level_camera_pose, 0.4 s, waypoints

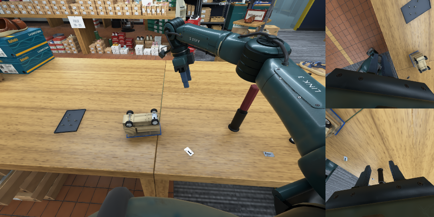R 108 313 523, 32 94 -12, 30 2 95, 52. L -376 213 193, 0 100 0, 63 0 78, 12. Base. Head -16 42. Camera 494, 0 67 74, 100 0 0
R527578381532594488530502595052 L406553298500600500563500578012 B500500500 E500500

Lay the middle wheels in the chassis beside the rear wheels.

R567579381542586471557500582052 E501500
